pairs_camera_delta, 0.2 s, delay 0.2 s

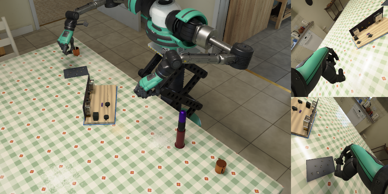R -456 -262 1789, 0 77 64, -39 59 -71, 12, tips 16 28 107, 18 64 108, 6 45 63, -10 43 56, -22 42 51. L 9 0 1312, 1 77 64, 99 -10 11, 19, tips 16 -23 106, 17 -71 108, 6 -44 74, -10 -40 66, -22 -39 59. Base. Camera 1069, -1 -77 -63

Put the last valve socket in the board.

R: position x=+63 y=+45 z=-55 rotation rx=-0.4 ry=-22.6 rz=-18.9 grip=-12 thumb thumb_x=+0 thumb_y=+6 thumb_z=-2 index index_x=+1 index_y=-7 index_z=-3 middle middle_x=+0 middle_y=+0 middle_z=+0 ring ring_x=+0 ring_y=+0 ring_z=+0 little little_x=+0 little_y=+0 little_z=+0 | L: position x=+0 y=+0 z=+0 rotation rx=+0.0 ry=+0.1 rz=+0.1 thumb thumb_x=+0 thumb_y=+0 thumb_z=+0 index index_x=+0 index_y=+0 index_z=+0 middle middle_x=+0 middle_y=+0 middle_z=+0 ring ring_x=+0 ring_y=-1 ring_z=+0 little little_x=+0 little_y=+0 little_z=-1
